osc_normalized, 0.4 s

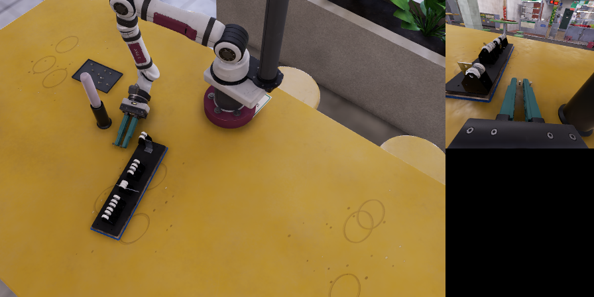R 323 -174 772, 90 32 -30, 34 -94 0, 13. Camera 673 495 1875, -41 -32 -85, -62 79 0

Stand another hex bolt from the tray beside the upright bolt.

[-0.028, -0.010, 0.044, 0.007, 0.003, -0.007, 0.67]
